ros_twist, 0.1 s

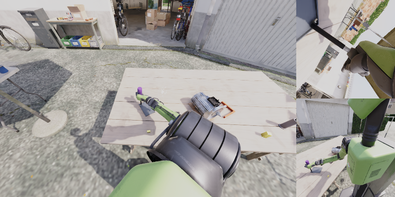R 568 -473 125, 76 -65 -5, 65 76 -8, 0, tips 10 57 120, 19 43 118, 5 46 75, -9 35 63. Base. Head -48 50. Camera 102 -58 762, 43 -48 -77, -74 -67 0

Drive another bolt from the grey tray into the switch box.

twist: {linear: {x: -0.017, y: 0.014, z: 0.000}, angular: {x: 0.01, y: 0.00, z: 0.03}}
gripper: {position: 0.000}
thumb: {thumb_x: 0.000, thumb_y: 0.000, thumb_z: 0.000}
index: {index_x: 0.000, index_y: 0.000, index_z: 0.000}
middle: {middle_x: 0.000, middle_y: 0.000, middle_z: 0.000}
ring: {ring_x: 0.000, ring_y: 0.000, ring_z: 0.000}
cmd_vel: {linear: {x: 0.000, y: 0.000}, angular: {z: 0.00}}
head: {pan: 0.00, tilt: 0.00}
